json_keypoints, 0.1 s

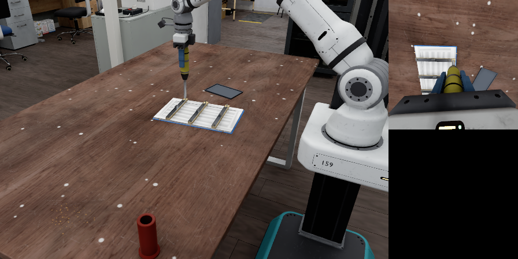R -109 -650 176, 0 -1 -100, -97 -22 0, 34. Base. Camera 983 -33 603, -76 -40 -51, -46 89 0
{"arm": {"points": [-109.5, -649.0, 296.0, -83.1, -643.6, 176.0, -135.6, -655.7, 176.0]}, "base": [0.0, 0.0, 0.000]}

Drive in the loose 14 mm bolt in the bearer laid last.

{"arm": {"points": [-108.5, -648.9, 294.3, -98.5, -647.3, 174.3, -118.1, -651.8, 174.3]}, "base": [0.2, 0.0, 0.000]}
